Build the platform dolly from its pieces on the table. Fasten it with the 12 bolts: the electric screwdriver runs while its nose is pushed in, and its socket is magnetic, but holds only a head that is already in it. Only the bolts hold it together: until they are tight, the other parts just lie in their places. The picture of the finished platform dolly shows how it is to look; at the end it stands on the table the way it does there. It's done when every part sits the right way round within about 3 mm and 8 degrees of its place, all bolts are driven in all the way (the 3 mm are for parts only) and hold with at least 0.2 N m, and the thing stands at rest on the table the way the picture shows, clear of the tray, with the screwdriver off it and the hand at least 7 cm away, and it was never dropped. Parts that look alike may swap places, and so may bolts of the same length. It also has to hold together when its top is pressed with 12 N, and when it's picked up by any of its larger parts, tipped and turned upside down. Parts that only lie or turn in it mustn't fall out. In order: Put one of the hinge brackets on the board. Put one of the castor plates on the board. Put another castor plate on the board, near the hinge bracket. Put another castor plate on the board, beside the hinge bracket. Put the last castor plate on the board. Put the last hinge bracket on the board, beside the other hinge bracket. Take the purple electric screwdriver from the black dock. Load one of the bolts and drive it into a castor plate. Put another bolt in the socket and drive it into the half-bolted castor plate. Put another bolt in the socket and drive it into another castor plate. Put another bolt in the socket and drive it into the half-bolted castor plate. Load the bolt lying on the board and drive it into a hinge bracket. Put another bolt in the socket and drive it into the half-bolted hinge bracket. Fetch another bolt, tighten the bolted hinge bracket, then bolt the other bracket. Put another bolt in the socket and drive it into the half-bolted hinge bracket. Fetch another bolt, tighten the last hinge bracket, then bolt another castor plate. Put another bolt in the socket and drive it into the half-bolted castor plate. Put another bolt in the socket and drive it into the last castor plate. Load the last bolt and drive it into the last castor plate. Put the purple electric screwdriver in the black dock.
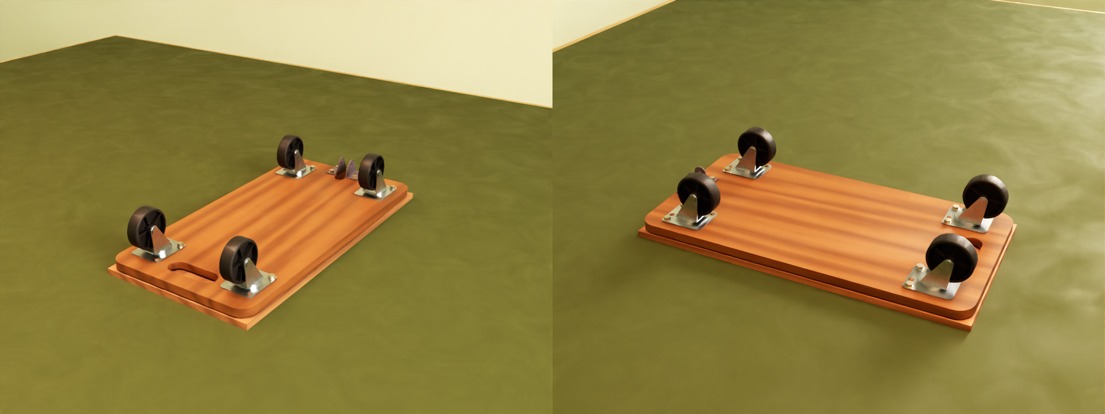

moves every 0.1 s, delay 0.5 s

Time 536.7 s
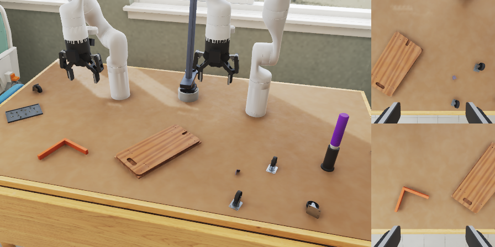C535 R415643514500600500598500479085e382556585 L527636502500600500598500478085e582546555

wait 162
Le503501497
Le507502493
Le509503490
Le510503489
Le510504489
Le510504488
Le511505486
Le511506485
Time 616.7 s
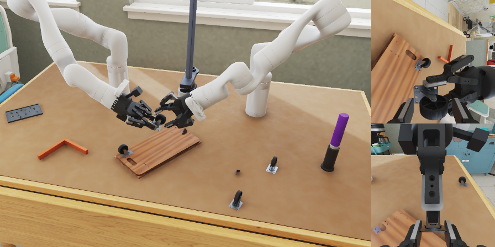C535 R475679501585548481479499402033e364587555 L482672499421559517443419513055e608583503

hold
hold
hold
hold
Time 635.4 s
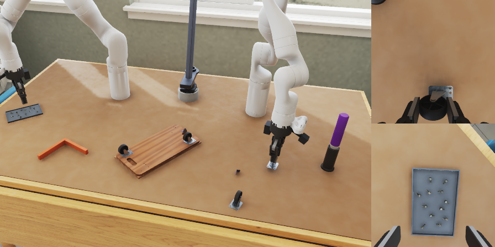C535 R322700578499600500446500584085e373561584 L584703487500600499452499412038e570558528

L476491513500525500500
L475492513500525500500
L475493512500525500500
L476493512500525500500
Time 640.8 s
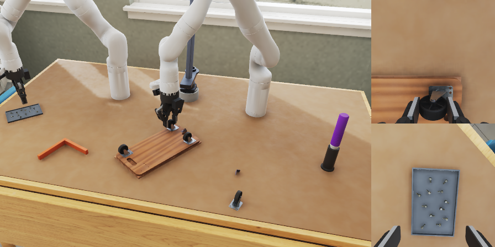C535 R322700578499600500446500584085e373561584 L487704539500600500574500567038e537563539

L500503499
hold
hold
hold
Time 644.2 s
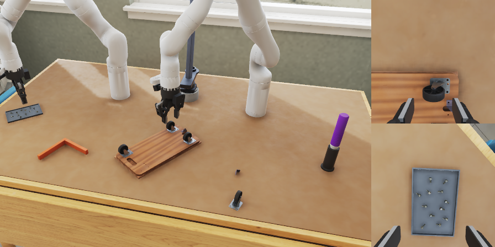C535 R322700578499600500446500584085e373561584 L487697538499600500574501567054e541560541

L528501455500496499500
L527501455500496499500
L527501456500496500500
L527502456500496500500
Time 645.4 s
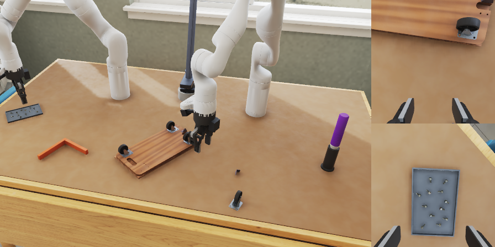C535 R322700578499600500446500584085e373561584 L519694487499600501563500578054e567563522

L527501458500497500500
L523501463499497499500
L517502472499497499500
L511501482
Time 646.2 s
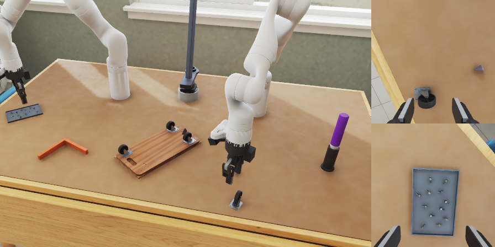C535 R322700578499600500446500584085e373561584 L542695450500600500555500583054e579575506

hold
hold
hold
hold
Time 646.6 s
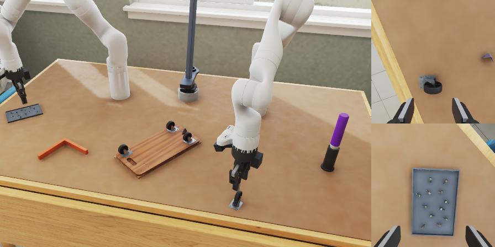C535 R322700578499600500446500584085e373561584 L545695445500600500554500584054e580577504

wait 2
L500503500
L500506500
L500513500
L500517500500499500500
L500521500
L500522500
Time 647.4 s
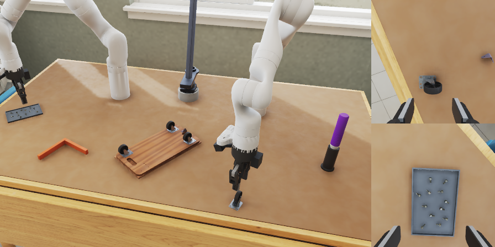C535 R322700578499600500446500584085e373561584 L545695445500600500554500584054e580577504

L500519500
L500514500
L499510500
L500507500
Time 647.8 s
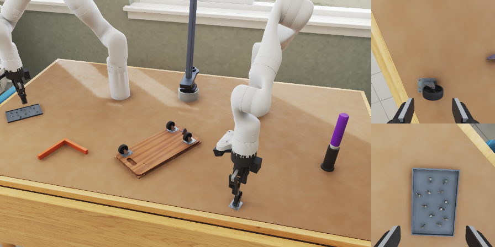C535 R322700578499600500446500584085e373561584 L545701445500600500553500585054e580579502

L500503499
hold
L500500500500500500471
hold
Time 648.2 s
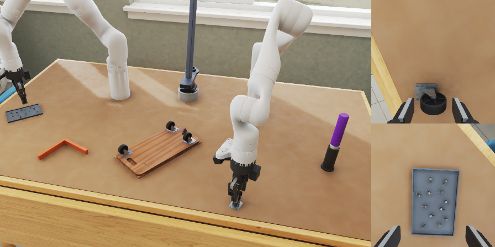C535 R322700578499600500446500584085e373561584 L545709445500600500553500585054e579583499

hold
L500500500
hold
hold
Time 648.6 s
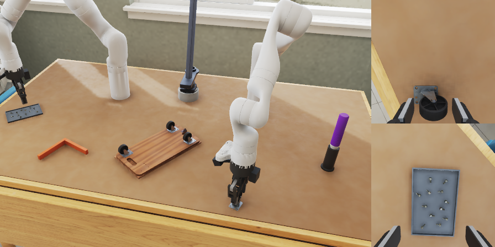C535 R322700578499600500446500584085e373561584 L545710445500600500553500585054e579584498

hold
hold
hold
hold
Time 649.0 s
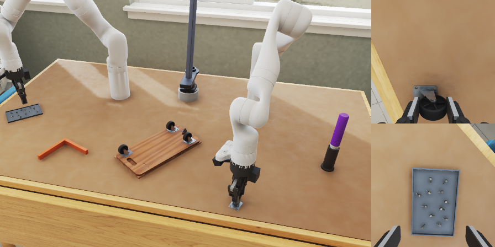C535 R322700578499600500446500584085e373561584 L545709445500600500553500585038e579583498

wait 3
L500497500
L500492500
L499482499
L499474499
L495472498500497500500
L489474495501493500500
L479481489501487500500
L471489484500482500500
L465497484500478499500
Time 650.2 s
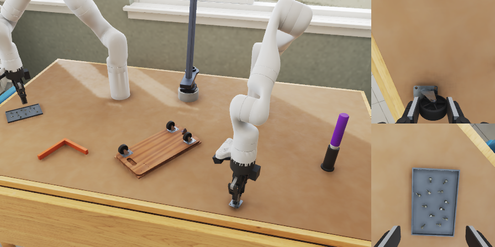C535 R322700578499600500446500584085e373561584 L545706445500600500553500585038e579582500

L463499483500476499500
L463499485500476500500
L465500488500476500500
L466500492499475500500
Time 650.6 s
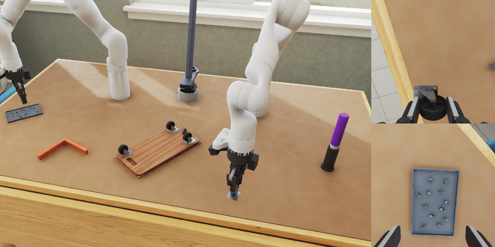C535 R322700578499600500446500584085e373561584 L540695442499600500544501590038e576579502

L467500495499475500500
L469500497500475500500
L469499498500476500500
L471500501500476500500e472512504
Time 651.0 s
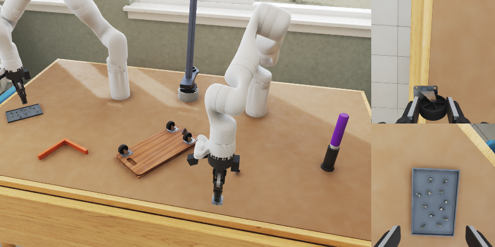C535 R322700578499600500446500584085e373561584 L525694436500600500511500599038e563587498

L472499503499476500500
L474499504499477500500
L474499505499477500500
L474500507500477500500
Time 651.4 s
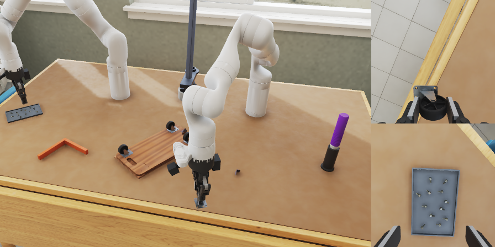C535 R322700578499600500446500584085e373561584 L511694433500600500474500597038e551594497

L474501509500477500500
L476500510500476500500
L477499513500476500500e478503512
L477500515500476500500e474502517
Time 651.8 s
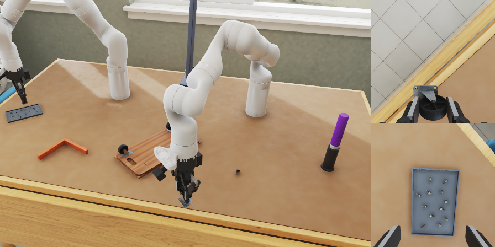C535 R322700578499600500446500584085e373561584 L499693434500600500442500581038e540598499

L476499516500476500500e474501519
L478498517500476500500e475500519
L479499519500476500500
L480499521500476500500e480496520
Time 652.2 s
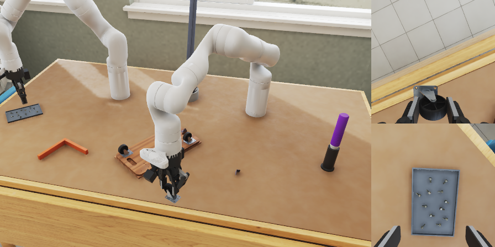C535 R322700578499600500446500584085e373561584 L488693437499600499417500556038e533602501

L481498523500477499500
L482498526500477499500
L483499528500477500500
L484499529500476500500
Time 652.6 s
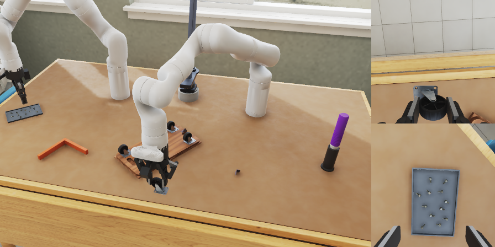C535 R322700578499600500446500584085e373561584 L479693444499600500403500524038e522602509

L486499532500476500500
L487499536500477500500
L488499538500478500500
L489503536500479499500
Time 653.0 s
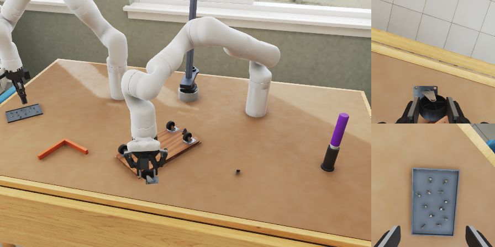C535 R322700578499600500446500584085e373561584 L471693454500600500401500488038e515600518

L492509528500484499500
L495515519500490499500
L499521510501494500500
L499522504
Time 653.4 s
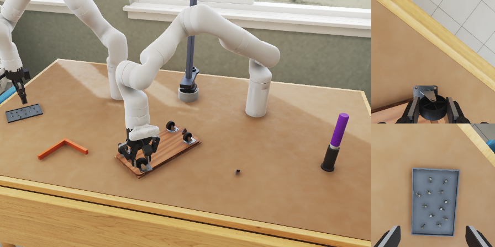C535 R322700578499600500446500584085e373561584 L465692467499600500411499455038e510593529

L500517501
L500511500
hold
hold
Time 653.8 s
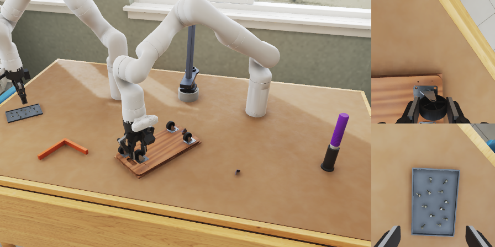C535 R322700578499600500446500584085e373561584 L461696479501600499424500435038e506591539

L500500500
hold
hold
hold
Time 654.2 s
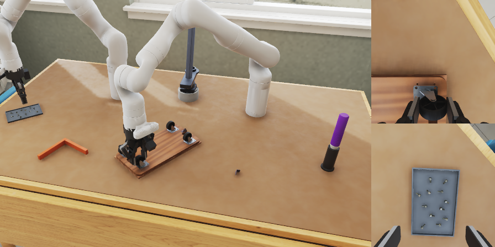C535 R322700578499600500446500584085e373561584 L461703480500600500426500433038e504593538

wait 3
L500501500
L500502500
L500504500
L500505500
L500505500
L500504500
L500504501
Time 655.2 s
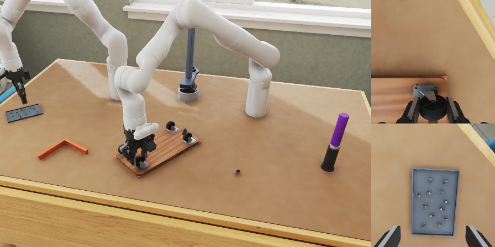C535 R322700578499600500446500584085e373561584 L461704480500600500426500433038e504593538

hold
hold
L499503500
hold
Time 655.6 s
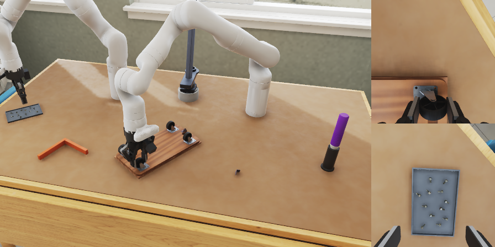C535 R322700578499600500446500584085e373561584 L461705480500600500426500433038e504594538

hold
hold
hold
hold
hold
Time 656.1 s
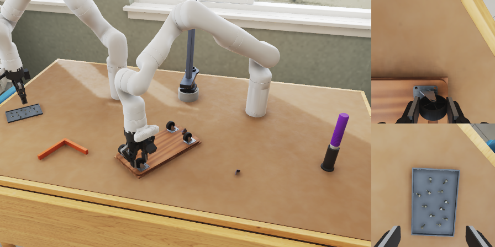C535 R322700578499600500446500584085e373561584 L461706480500600500426500433038e504594538

hold
hold
L499502501
L499501501
L499500501
hold
hold
L499502501
L499503501
L499504501500500500500
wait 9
L499502501
L499501501
L499500501
L499499501
L499500501
L499502501
L499503501500500500500
hold
hold
hold
hold
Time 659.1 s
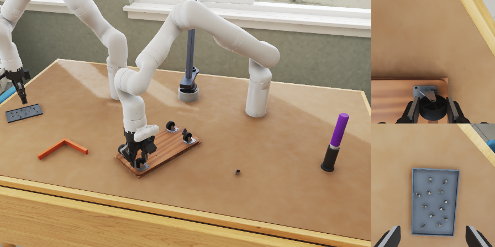C535 R322700578499600500446500584085e373561584 L461706480501600500426500433038e504594538

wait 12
L499504501500500500516
hold
hold
hold
hold
hold
L501499499
L501497500
L500494500
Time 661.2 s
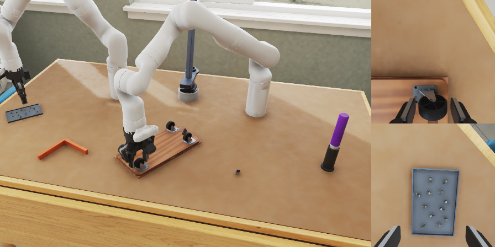C535 R322700578499600500446500584085e373561584 L461707481501600500426500433055e503595538

L500491500
L500489500
L500489499
L501488500
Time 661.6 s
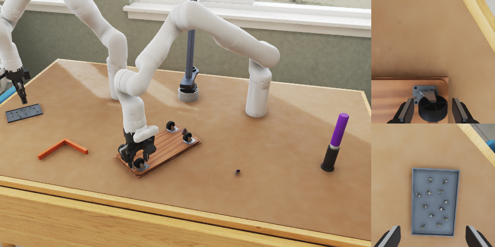C535 R322700578499600500446500584085e373561584 L461707481501600500426500433054e503595538

L505484500
L510480499500498500479
L521484499500495500500
L534492500500493500500
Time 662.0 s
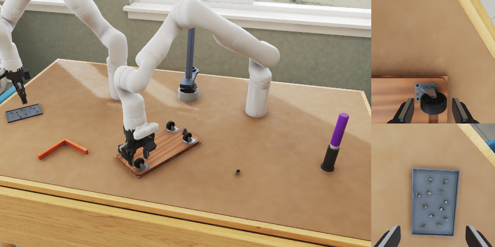C535 R322700578499600500446500584085e373561584 L461703481501600499426500433054e504593539

L544498499500491500500
L549502499500489500500e516479506
L552505499500489500500
L552506500500489500500
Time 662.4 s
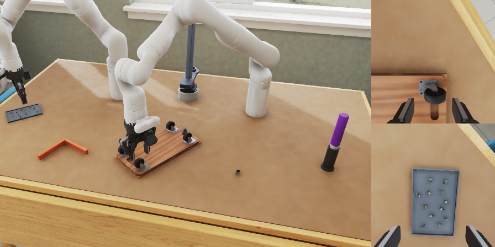C535 R322700578499600500446500584085e373561584 L463696480500600499427500432054e507589540

L553506499500489500500
L553506499500489500500
L552505499500489500500
L551505499500489500500
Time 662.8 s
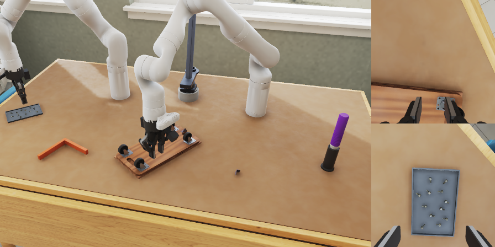C535 R322700578500600500446500584085e373561585 L480695480500600499436500423033e513580542

L552506499500489499500
L552506499500489499500
L551505499500489500500
L550505499500489500500
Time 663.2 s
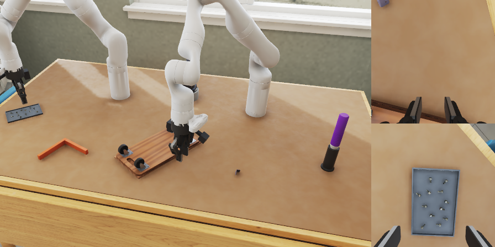C535 R322700578500600500446500584085e373561585 L503698480500600499449499414033e521573541

L547505499500490500500
L540504500500491500500
L529504500500493500500
L517503500
